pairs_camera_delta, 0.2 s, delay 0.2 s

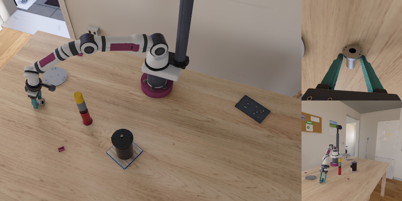R -569 8 1343, -24 53 81, -14 81 -57, 45. Camera 1118, -1 -58 -82

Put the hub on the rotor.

position x=+0 y=+0 z=+1 rotation rx=-0.5 ry=+0.0 rz=+0.0 grip=-40
